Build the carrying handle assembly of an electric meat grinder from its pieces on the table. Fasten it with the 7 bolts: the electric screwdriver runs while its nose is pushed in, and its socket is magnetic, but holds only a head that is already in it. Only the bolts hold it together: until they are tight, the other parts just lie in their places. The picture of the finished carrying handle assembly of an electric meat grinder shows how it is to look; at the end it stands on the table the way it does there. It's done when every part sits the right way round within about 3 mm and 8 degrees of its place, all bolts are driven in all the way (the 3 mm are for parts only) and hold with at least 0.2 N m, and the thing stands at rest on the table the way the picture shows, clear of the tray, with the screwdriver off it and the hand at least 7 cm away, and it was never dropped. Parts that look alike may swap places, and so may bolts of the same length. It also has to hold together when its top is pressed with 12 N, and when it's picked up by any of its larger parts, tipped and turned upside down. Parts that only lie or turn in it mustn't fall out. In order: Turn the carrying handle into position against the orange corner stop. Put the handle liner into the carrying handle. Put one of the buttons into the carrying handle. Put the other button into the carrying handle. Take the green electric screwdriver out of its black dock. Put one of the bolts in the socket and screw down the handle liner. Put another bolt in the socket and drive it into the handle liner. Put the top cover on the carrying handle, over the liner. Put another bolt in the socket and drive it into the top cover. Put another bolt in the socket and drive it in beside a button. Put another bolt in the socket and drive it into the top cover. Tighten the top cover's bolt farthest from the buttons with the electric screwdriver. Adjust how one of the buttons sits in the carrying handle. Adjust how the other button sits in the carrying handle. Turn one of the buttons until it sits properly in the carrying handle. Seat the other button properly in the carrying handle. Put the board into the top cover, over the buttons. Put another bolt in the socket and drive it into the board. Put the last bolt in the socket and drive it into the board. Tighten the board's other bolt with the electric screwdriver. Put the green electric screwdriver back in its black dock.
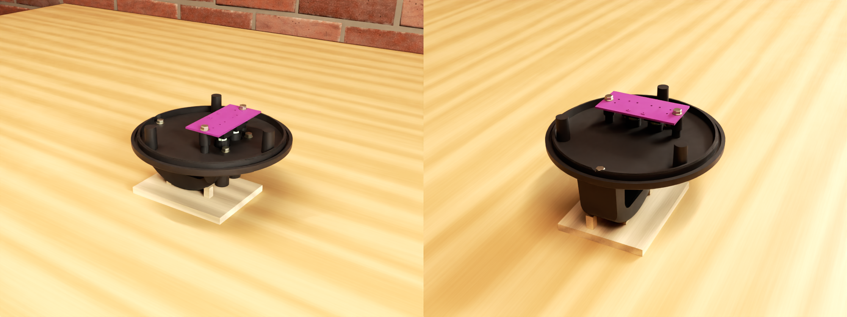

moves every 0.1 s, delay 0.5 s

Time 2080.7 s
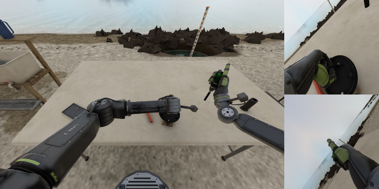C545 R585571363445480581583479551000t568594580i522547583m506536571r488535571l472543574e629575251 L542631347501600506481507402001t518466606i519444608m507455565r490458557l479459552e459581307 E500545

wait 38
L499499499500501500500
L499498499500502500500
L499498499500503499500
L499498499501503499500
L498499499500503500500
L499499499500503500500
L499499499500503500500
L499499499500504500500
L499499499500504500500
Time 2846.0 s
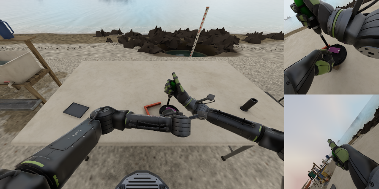C545 R526581347403477498503478598000t566595580i522547582m506536568r489534566l472543573e619581271 L543627321525597506526499403000t532422594i529390621m506460564r490462559l478462555e462589303 E500545

R498500499 L502505495
L500506499
R499500499 L499506500
R499500499 L499504499
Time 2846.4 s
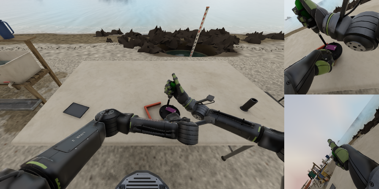C545 R526583347403478498503478598000t566595580i522547582m506536568r489534566l472543573e619582271 L547627315525597506526500403000t532422594i529390621m506460564r490462559l478462555e466590301 E500545

hold
hold
hold
hold
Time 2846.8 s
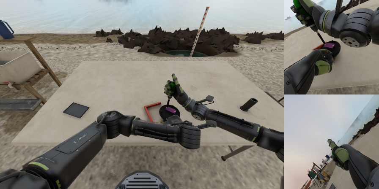C545 R526583347403478498503478598000t566595580i522547582m506536568r489534566l472543573e618582271 L547629314525597506526500403000t532422594i529390621m506460564r490462559l478462555e467592300 E500545

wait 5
R499499499
R498500499
hold
R498500499
hold
hold
hold
